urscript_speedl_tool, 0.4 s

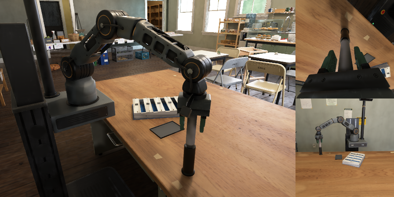R 137 321 547, 0 100 0, -97 0 25, 50. Base. Camera 514, -1 38 93, 100 2 0

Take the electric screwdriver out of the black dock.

speedl(in_tool([-0.001, 0.001, -0.002, 0.00, 0.00, -0.01]), a=5)
rq_move(252)
set_base([0.000, 0.000, 0.000])
